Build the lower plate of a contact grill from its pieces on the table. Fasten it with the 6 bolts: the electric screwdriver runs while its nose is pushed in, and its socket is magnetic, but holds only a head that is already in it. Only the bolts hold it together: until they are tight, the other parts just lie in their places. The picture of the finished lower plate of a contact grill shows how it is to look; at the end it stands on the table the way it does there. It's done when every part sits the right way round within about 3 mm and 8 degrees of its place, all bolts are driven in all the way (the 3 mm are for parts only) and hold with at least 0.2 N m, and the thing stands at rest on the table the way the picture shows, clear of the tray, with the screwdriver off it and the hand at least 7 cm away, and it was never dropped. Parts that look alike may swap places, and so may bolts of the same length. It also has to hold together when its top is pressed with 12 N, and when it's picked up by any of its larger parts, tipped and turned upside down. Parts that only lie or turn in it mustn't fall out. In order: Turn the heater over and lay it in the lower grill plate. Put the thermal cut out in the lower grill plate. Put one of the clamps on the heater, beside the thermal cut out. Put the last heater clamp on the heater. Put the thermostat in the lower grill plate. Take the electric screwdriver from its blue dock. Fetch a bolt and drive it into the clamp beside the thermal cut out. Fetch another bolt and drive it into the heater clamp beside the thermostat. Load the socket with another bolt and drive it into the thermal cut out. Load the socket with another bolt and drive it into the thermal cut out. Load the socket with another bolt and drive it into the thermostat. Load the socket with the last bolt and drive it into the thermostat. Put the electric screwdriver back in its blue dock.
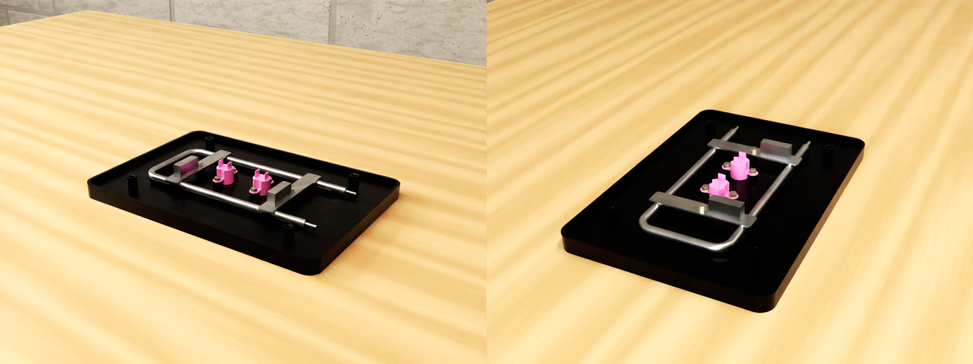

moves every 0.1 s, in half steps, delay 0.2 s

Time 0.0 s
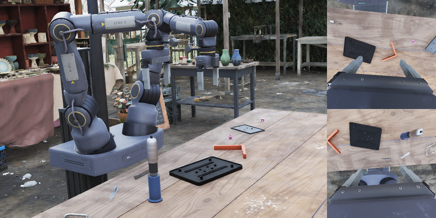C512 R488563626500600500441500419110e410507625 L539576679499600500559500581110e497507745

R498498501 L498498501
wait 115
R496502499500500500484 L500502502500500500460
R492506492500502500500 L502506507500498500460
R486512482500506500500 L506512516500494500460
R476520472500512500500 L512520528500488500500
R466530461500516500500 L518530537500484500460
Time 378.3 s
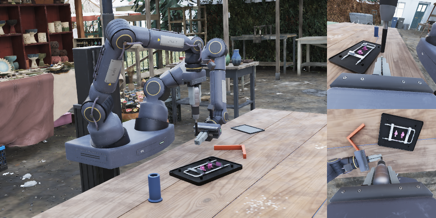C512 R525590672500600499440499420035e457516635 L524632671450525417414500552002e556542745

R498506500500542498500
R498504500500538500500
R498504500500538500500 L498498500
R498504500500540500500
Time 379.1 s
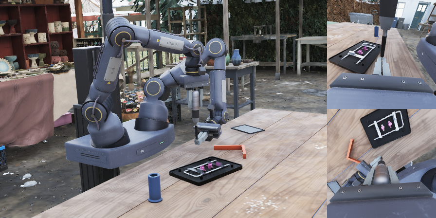C512 R525594672500600499405499470035e456514640 L525632671450525417414500552002e556542744

R498500500500422500500
R498500500500402500500
R498500501500398500500
R495498503500398500500e510518474
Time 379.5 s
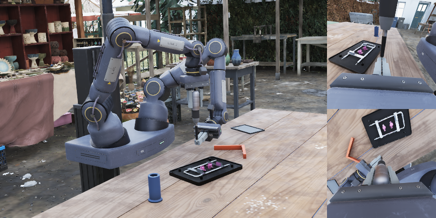C512 R525594672500600499418499442035e457515637 L524632671450525417414500552002e556542744

R496498501500396498500
R494498499500396500500
R496498499500422500500
R497498497500498500500
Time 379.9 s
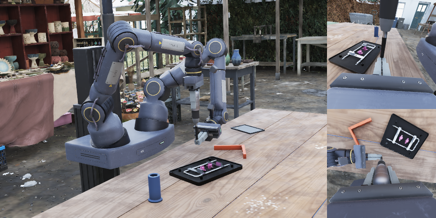C512 R524594672501600499480499402035e459519631 L524632671450525417414500552001e556542745

R499498498500568500500
R500498500500596502500e497488520
R500498502498602501500
R500498502498604500500
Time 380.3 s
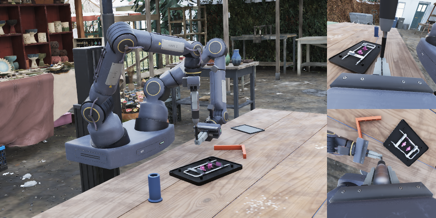C512 R524594672501600500470500405035e458517633 L524632671450525417414500552002e556542744

R498498501498606500500
R498498501500602500500e495490519
R496498501500578500500
R496498499500502500500
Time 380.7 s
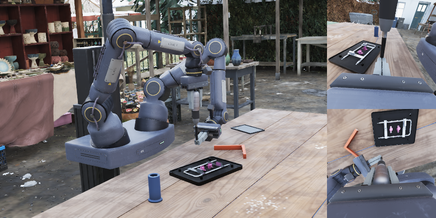C512 R525594672499600499412499453035e457515639 L524632671450525417414500552002e556542744

R496498499500432500500
R496498499502402500500
R496498499500408500500
R496500501500448500500e508512483
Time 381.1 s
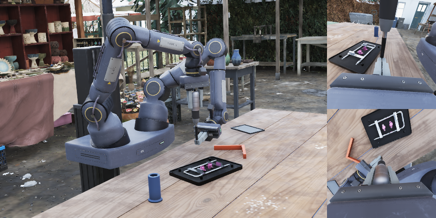C512 R525594672500600499412499452035e457515638 L524632671450525417414500552001e556542745

hold
R498500500
hold
hold
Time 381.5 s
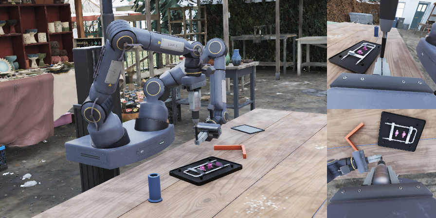C512 R525594672501600499441500420035e458517635 L524632671450525417414500552001e556542745

hold
hold
hold
hold
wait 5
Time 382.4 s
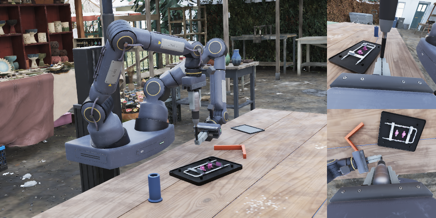C512 R525595672500600499440499420035e458517635 L524632671450525417414500552001e556542745

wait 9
L498498500500500500515
L498498500500500500509
hold
L498498501
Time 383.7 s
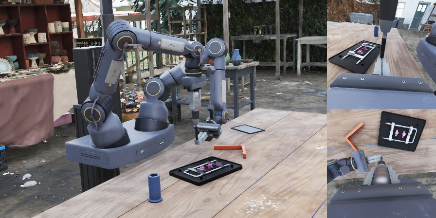C512 R525595672500600499440499420035e458517635 L524632671450525417414500552001e556542744

hold
R498494501 L499498504
R498492500 L502496509
R497488495 L508494518
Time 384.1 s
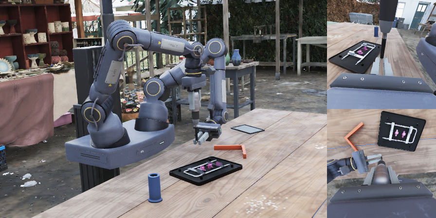C512 R525595672500600499440499420035e458517635 L524632671450525417414500552010e556542745

R497486489 L514494528504498501500
R497488477500498500500 L521496542510498500500
R497494462 L528498556518496502500
R495502443 L534502570526494504500
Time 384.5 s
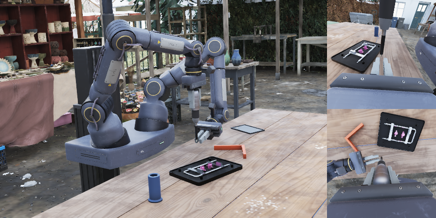C512 R525593671500600499440499420035e457516634 L527631675450525417414499551010e555541747

R495508427 L538504581534492504500
R496514415 L540506588538490503500
R496520406 L545508593542488504500
R497522411 L545508593542486504500
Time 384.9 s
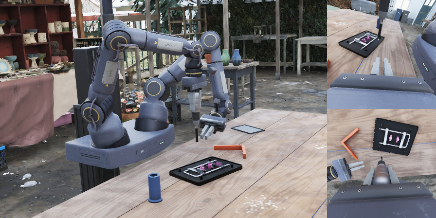C512 R524594657500600499441499419035e452517629 L535631692454542422412487545010e546530753

R496524415 L547508596543484502500
R497526429 L547508596543484500500
R499526444 L549508596543482500500e472476495
R498522465 L548506598541480500500
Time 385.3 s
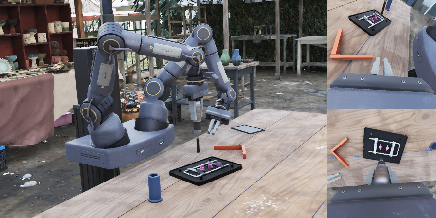C512 R523600638500600499441499419035e449519624 L546633712461563433408473528010e538522756

R498518481 L546504598540478497500
R498514493 L548506600540476495500
R498508500 L550506599540476495500
R500502502 L550506599538476495500
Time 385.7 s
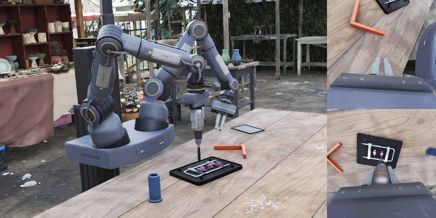C512 R523605632500600499441499419035e449520622 L555635731469579448405469508010e534519756

R500500502 L549504596537474492500
L550504601537474491500
L549504596536474488500
L549506596534474488500
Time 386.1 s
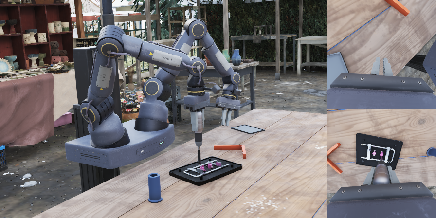C512 R524606632500600499441499419035e450521622 L566636752481593467405474482010e533518755

L546508591532474487500
L539514577528478488500
L531518559521482491500
L519522540514488493500
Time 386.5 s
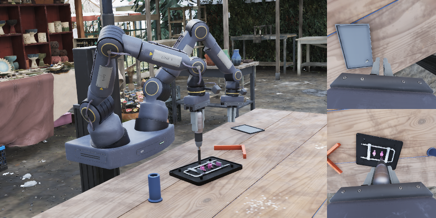C512 R524606632500600499441499419035e450521622 L577637773494599489409489459010e536520753

L511522523508494494500
L502520511
L499516504
L498508500
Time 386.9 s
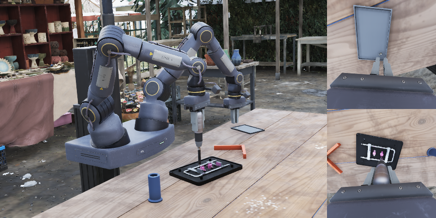C512 R524606632500600499441499419035e450521622 L582642782500600500414500450010e541525752

L499502498
L498500500
hold
hold
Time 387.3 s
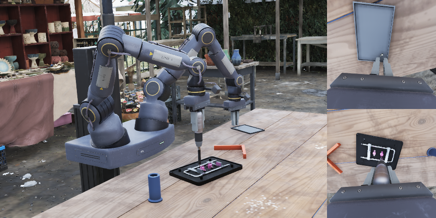C512 R524606632500600499441499419035e450521622 L582644782500600500414500450010e542525752

hold
hold
hold
hold
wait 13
